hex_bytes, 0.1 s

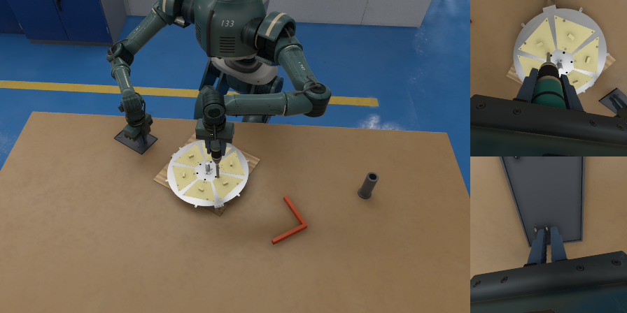R -359 1154 949, -1 100 0, 49 1 87, 9. L -61 972 766, 0 100 0, -99 0 16, 36. Base. Camera 1173, 0 80 61, 100 0 0

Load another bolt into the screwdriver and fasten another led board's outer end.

800800800800800800EA380380180D800800800CBF800800800
